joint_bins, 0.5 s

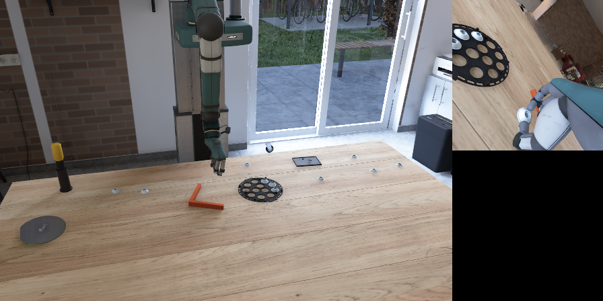R joints 5 96 105 -60 -16, 424 -28 64, 4 -17 -98, 99 13 1, 13, tips 17 28 107, 17 67 107, 7 45 63. Torso joints 961. Base. Camera 1682 -269 803, -87 20 -45, 22 97 -1

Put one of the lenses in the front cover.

74 127 120 134 110 0 128 128 128 128 128 128 128 128 128 128 128 128 128
